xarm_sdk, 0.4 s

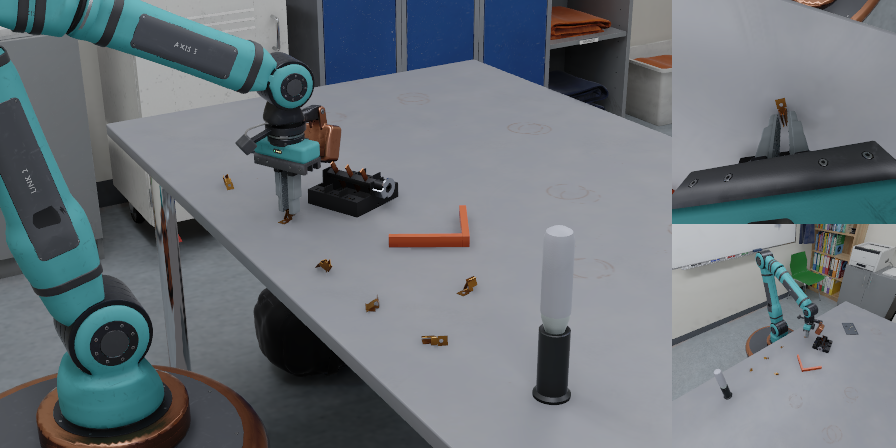R 349 -197 26, 0 1 -100, 12 99 1, 12. Base. Camera -1161 -1178 764, 79 47 -40, 49 -87 -3
arm.set_servo_cartesian([349.1, -196.6, 26.5, 179.6, -0.2, 172.8])
arm.set_gripper_position(95)
base.move(0.0, 0.0, 0.0)

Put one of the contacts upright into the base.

arm.set_servo_cartesian([348.8, -196.2, 26.5, 179.6, -0.3, 172.8])
arm.set_gripper_position(42)
